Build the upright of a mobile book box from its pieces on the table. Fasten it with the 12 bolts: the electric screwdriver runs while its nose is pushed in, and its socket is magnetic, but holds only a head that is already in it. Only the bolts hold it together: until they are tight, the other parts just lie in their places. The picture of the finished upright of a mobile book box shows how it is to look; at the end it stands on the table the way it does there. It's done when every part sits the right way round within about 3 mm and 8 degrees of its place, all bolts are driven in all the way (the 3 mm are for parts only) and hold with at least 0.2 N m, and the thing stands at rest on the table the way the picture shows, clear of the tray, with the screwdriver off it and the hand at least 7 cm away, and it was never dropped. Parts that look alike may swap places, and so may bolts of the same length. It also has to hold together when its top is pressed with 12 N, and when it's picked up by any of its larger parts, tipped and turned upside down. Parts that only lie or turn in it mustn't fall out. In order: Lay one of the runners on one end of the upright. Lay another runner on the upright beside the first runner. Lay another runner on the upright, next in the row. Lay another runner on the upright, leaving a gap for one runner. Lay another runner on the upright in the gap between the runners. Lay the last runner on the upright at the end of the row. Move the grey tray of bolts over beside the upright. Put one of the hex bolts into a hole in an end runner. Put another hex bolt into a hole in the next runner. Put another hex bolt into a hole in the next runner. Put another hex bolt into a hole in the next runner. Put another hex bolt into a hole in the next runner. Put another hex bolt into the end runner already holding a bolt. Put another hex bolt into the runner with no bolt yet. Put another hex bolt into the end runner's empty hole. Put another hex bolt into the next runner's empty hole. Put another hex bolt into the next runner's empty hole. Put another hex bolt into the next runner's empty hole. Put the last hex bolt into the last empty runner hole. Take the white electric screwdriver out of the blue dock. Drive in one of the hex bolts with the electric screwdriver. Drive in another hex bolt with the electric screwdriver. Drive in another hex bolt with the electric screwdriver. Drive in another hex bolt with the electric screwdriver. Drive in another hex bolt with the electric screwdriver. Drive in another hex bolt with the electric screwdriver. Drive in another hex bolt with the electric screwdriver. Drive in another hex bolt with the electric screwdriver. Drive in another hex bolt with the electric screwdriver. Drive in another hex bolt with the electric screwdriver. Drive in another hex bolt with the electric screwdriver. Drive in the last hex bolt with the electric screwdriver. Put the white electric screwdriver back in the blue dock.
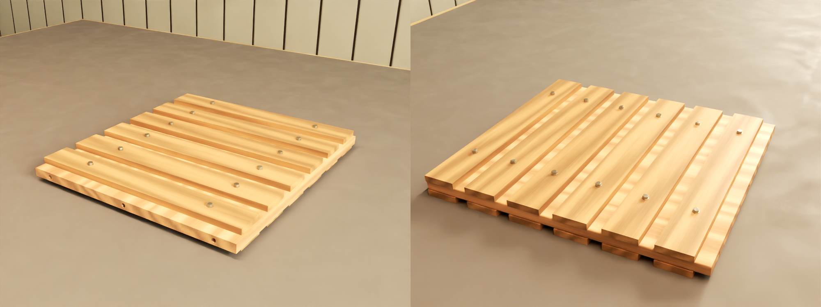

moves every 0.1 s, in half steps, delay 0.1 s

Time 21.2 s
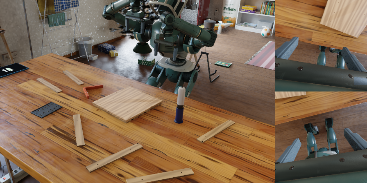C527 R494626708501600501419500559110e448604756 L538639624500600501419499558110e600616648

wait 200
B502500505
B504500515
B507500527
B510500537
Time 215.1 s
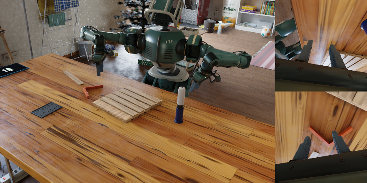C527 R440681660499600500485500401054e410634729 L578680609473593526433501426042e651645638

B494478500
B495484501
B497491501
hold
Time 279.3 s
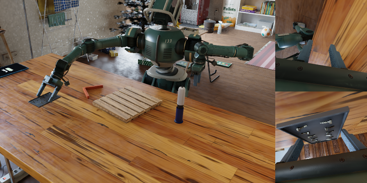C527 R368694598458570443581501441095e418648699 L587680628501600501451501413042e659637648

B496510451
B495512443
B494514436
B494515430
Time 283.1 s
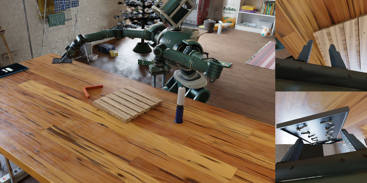C527 R357694751429570489516501401095e463648790 L531680618502600500404502473042e595637581

R559498471500494500500
R570498463500494500500
R578498457500492500500
R582500453498490500500
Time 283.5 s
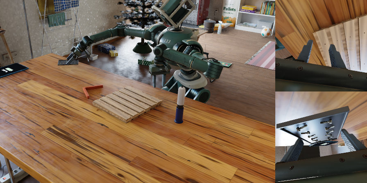C527 R370695744430570486520501402095e467647798 L531680618502600500404502473042e595637581

R582502453498490502500
R584504454500492502500
R586502454500492500500
R586502456500492500500e509496512
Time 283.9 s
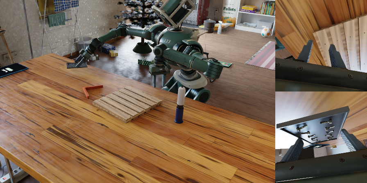C527 R388697734431569481527501404095e471647804 L531680618502600500404502473042e595637581

R586502456498490500500 Le500500500
R586504454498490500500e504502504
R586506454500492500500
R586500452500492502500
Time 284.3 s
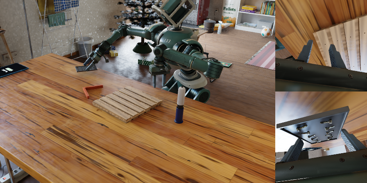C527 R407698724432570477533500406095e472648807 L531680618502600500404502473042e595637581

R588506454500490500500
R584502454500490500500e489502483
R582502455500492500500
R578504459500492502500
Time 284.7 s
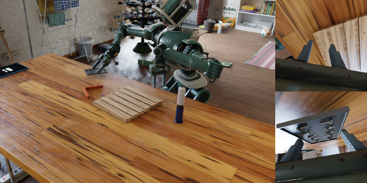C527 R425700714434570472539500408095e471649805 L531681618501600500404501473042e595637581

R568506465500494502500
R551514474500496500500
R535520481500496500500
R516522491
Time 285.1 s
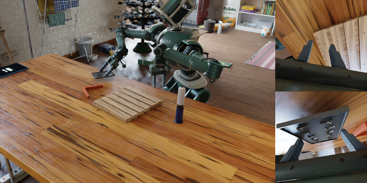C527 R438703707435570470542500409095e468652799 L531680618501600500404501473042e595637581

R506518494e496506494
R502510500
R502504502
R502502502
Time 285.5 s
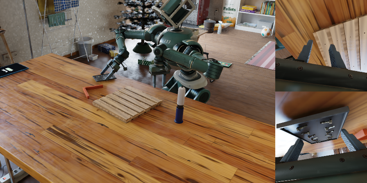C527 R440708706435570469543501410095e467654797 L531680618501600500404502473042e594638581

R500502502
hold
R500498500
hold
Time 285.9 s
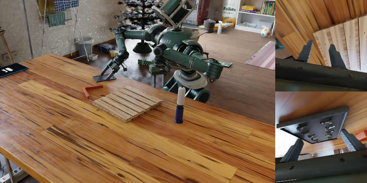C527 R439709707435570469543501410095e467655797 L531680618501600500404501473042e594637580

R502496500
hold
hold
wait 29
R500500500500500500514
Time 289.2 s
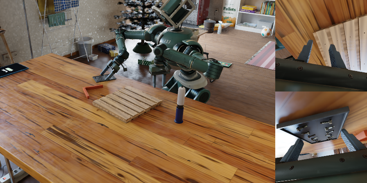C527 R439709707435570469543500410095e467655797 L531680618501600500404501473042e594637580

hold
hold
hold
R502494500
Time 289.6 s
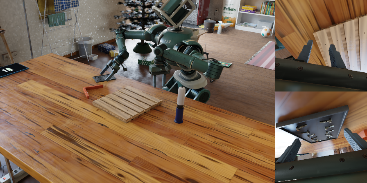C527 R439709706435569469543500410109e467655797 L531680618501600500404501473042e594637580

R500476500500498498500
R502466498502486496460
R508470496506462492460
R516480497508444490460e526464547
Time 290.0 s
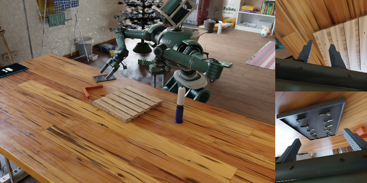C527 R440704706437571467547500412105e468652799 L531680618501600500404501473042e594637580

R516488497506436490460
R518490497502434492460
R518492497500434494460
R516490499496436498460
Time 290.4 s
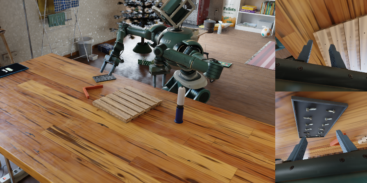C527 R444701705462576447581500441069e474646809 L531680618501600500404501473042e594638581

R516490499492438500460
R518490499490440500462
R518490499488440501500
R518492499484440503500
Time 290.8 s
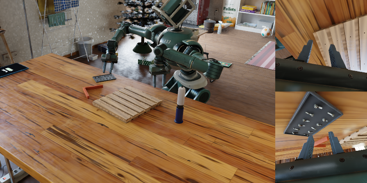C527 R447699705491573433599497483033e477646813 L531680618501600500404501473042e594638581

R516504499482446503500e496518494
R514520499482456503500 Le500496500
R510530498488472501500e492520490
R504530500
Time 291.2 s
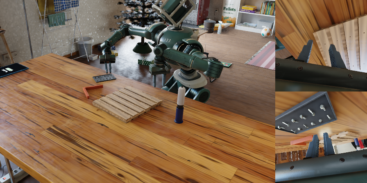C527 R451700705517565426598500522013e476650812 L531680618501600500404501473042e595636580

R500514500500496502500
hold
R500502500500500500500
hold
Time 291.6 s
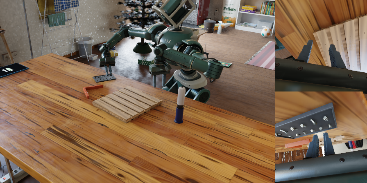C527 R451704705521563426596501528013e475652811 L531680618501600500404501473042e595637580

hold
hold
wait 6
R502504500
R506510502
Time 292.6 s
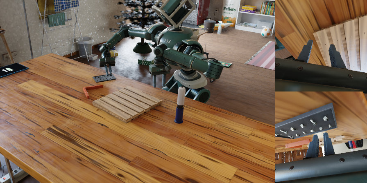C527 R451704705521563425596501528013e475652811 L531680618501600500404501473042e595637580

R506514502
R504514500
R502512498
R500510498
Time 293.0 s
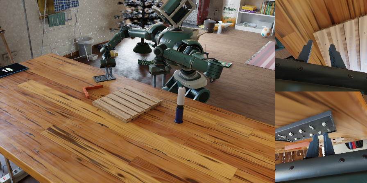C527 R453707706521563425596501528013e476653811 L531680618501600500404501473042e595637580

R500508500
R500506500
hold
hold
R500504500500500500487
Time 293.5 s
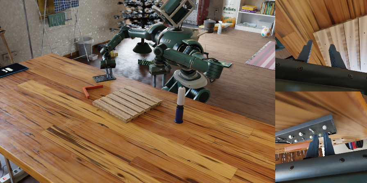C527 R453708705521563425596501528013e476653810 L531680618501600500404501473042e595637581

hold
hold
hold
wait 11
R500488500
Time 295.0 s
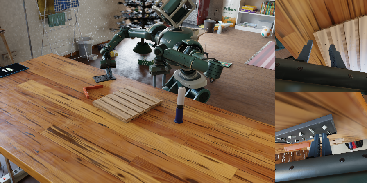C527 R453708705521563425596501528006e476654811 L531680618501600500404501473042e595637580

R500468500502502498500
R507450488511508488500
R521444471521516473500
R532458455530526461500
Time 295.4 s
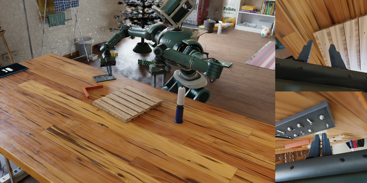C527 R453702705521565427597496525006e475651810 L531680618501600500404501473042e595637580

R538480448536534456500
R542494444540538454500e459458428
R542498444542540454500 Le500500500
R540498446544542458500e466458416
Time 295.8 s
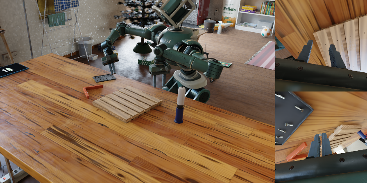C527 R461696694528574439593463497006e467643798 L531680618501600500404501473042e594638580

R540498448546544462500
R538500446546546464500
R536496444546546466500
R538494444547546470500
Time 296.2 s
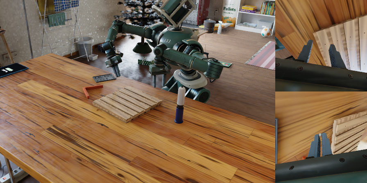C527 R470696682534583456571446454006e461634779 L531680618501600500404501473042e595637580

R540494446549548474500
R540496448551550478500
R540498448551550480500
R540498448551548482500e527472393
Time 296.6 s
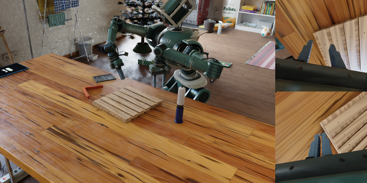C527 R478695670539588475537460416006e461626757 L531680618501600500404501473042e595637580

R540498448551548486500
R538502450546546490500
R534510457540540494500
R523522471528526495500
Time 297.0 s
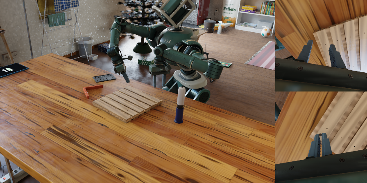C527 R487695659543590494500493400006e467622734 L531680618501600500404501473042e594637580

R511530486514512499500
R502524496504506500500
R500514500500502500500
hold
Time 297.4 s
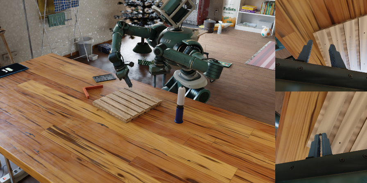C527 R490700655545589501487507401006e471625725 L531680618501600500404501473042e594637580

hold
hold
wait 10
R500504500
R500508500
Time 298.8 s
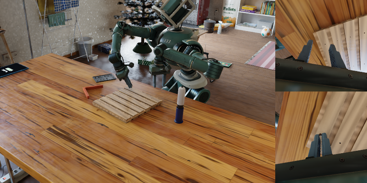C527 R490701655545589500487507401006e470625726 L531680618501600500404501473042e595637581

R500508500
hold
R500502500
R500504500
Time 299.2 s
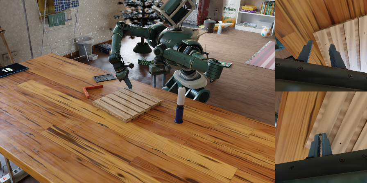C527 R490702655545589500487507401006e470626725 L531680618501600500404501473042e594637580

hold
R500502500
R500504500
hold
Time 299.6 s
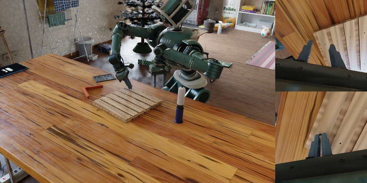C527 R490703655545589500487507401006e470626725 L531680618501600500404501473042e594637580

R500504500
hold
hold
hold
